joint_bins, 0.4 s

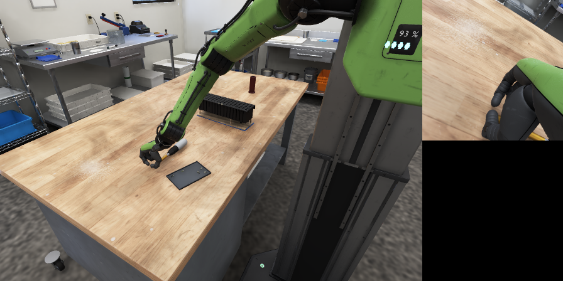R joints -44 50 64 -29 128, 78 -657 13, 10 -4 -99, -5 -100 3, 1, tips 18 35 106, 19 58 107, 7 43 71, -10 40 63. Torso joints 834. Base. Camera 582 -71 606, -72 -43 -54, -51 86 0

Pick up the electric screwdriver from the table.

104 140 144 126 157 18 128 128 128 128 128 128 128 128 129 128 128 129 128 128 128 128
